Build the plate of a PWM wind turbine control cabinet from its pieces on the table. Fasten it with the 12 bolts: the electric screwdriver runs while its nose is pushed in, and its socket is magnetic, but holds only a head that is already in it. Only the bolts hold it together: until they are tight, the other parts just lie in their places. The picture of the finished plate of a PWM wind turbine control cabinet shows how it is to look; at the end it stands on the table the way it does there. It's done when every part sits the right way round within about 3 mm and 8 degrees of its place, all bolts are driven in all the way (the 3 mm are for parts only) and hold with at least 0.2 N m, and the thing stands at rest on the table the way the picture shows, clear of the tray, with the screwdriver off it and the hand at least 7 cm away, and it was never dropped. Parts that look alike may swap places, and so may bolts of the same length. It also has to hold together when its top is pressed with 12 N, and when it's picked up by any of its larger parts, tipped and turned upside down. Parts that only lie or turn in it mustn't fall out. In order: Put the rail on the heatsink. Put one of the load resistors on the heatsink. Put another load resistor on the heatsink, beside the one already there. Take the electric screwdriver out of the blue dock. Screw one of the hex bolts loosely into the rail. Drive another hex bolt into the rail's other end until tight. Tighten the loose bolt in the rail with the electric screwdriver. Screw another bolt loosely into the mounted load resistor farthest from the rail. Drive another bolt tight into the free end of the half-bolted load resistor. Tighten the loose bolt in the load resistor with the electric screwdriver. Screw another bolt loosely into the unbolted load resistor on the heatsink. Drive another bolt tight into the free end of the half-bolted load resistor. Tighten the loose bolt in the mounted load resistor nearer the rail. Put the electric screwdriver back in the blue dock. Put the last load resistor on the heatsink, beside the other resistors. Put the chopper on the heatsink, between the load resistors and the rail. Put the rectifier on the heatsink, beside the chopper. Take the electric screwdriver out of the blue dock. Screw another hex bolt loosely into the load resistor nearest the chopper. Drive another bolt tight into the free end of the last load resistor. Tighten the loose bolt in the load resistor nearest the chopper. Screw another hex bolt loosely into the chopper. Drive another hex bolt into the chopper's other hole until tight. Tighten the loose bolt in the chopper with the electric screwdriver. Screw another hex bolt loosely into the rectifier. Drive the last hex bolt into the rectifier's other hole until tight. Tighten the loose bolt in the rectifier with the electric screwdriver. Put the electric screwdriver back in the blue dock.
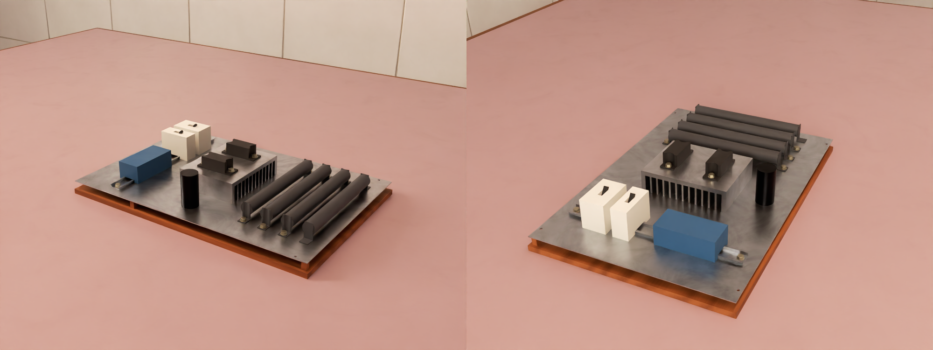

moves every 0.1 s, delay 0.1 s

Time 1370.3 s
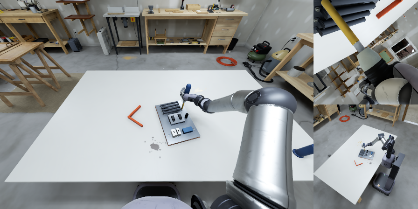C550 R550626382500508600401517499000t514555598i517560604m504532602r489549602e572556294 E500550

hold
Ri500494499
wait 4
R498499499
R499500499
R499501500
R499502500
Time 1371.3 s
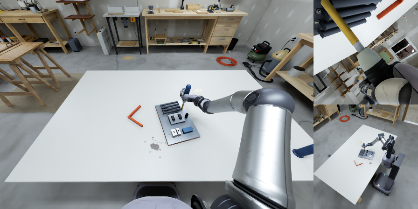C550 R550627382500508600401517499000t514555598i518560604m504532602r489549602e572557295 E500550

R499503500
R499503500
R499504500
R499505500
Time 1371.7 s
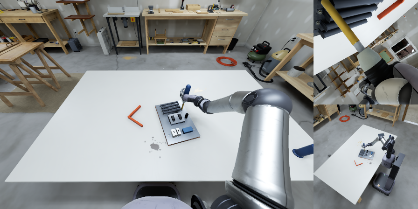C550 R550627383500508600401517499000t514555598i518560604m504532602r489549602e572558295 E500550

R500506500
R500506500
R500506500t503514491
R499506500
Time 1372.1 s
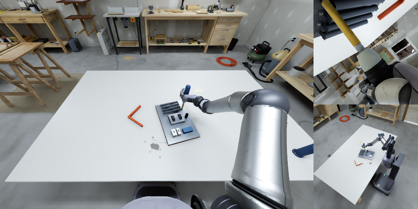C550 R550628383500508600401517499000t514555598i518560604m504532602r489549602e572559296 E500550

R499505500
R499506499t503513492i499493499
hold
R500506499
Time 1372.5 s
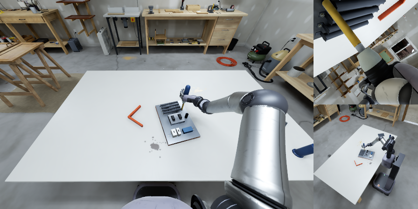C550 R550629384500509600401516499000t514556598i518560604m504532602r489549602e571560296 E500550

R500506500
Rt503514491
hold
hold
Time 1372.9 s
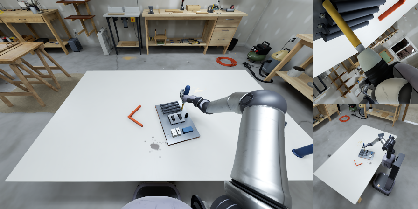C550 R550629384500509600401516499000t514555598i517560605m504532602r489549602e571560297 E500550

Rt503513492
hold
hold
hold
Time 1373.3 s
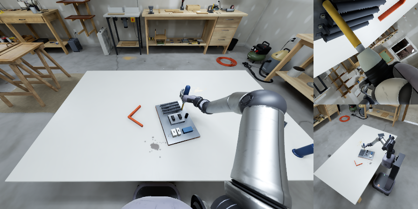C550 R550630384500509600401516498000t514555598i517560605m504532602r489549602e571560297 E500550

hold
hold
hold
hold
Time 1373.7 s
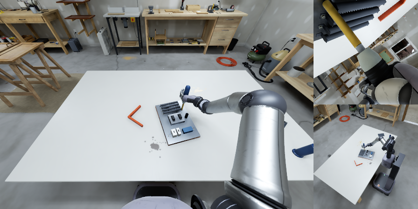C550 R550630384500509600401516498000t514555598i517560605m504532602r489549602e571560297 E500550

hold
hold
hold
hold
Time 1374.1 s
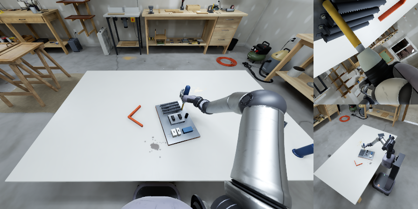C550 R550630384500509600401516498000t514555598i517560605m504532602r489549602e571560297 E500550

Rt503514491i500494499
hold
hold
hold
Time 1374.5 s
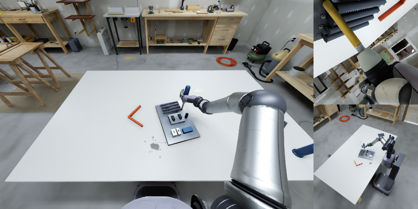C550 R550630384500509600401516498000t514556598i517560605m504532602r489549602e571560297 E500550

Rt503513492
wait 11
R499503499
R499500499
R499497498
R500494498
R500492498
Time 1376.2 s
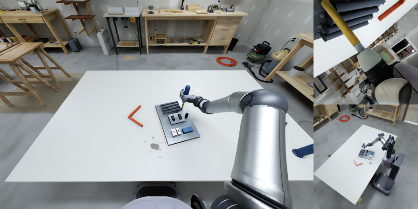C550 R549629383500509600401517499000t514555598i517560605m504532602r489549602e571559296 E500550

R500489498
R500483499
R500475498
R500470498e504481490
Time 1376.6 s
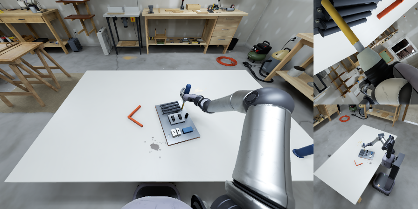C550 R550626383500508600401517499000t514555598i517560605m504532602r489549602e572557295 E500550

R500471499
R500476500
R500484499
R500490499
